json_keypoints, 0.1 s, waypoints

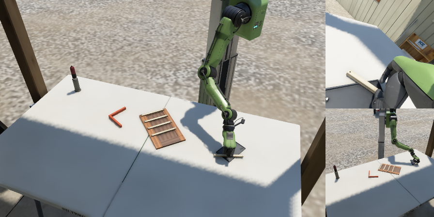R 446 -514 22, 6 -11 -99, 74 -66 12, 8, tips 18 31 107, 18 64 108, 6 43 74, -10 40 66. Base. Camera 994 -1401 1197, -60 47 -65, 62 78 -1
{"arm": {"points": [439.1, -500.7, 141.5, 435.6, -505.1, 20.8, 456.3, -523.6, 24.1], "thumb": [18.0, 30.5, 106.8], "index": [17.6, 63.7, 107.7], "middle": [6.1, 43.3, 74.1], "ring": [-9.8, 40.1, 66.0]}, "base": [0.0, 0.0, 0.000]}

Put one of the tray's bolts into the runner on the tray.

{"arm": {"points": [439.7, -499.4, 156.2, 436.3, -504.6, 35.6, 456.8, -523.2, 39.0], "thumb": [18.0, 31.1, 107.2], "index": [17.7, 63.3, 107.6], "middle": [5.7, 43.6, 74.0], "ring": [-9.8, 40.1, 66.1]}}
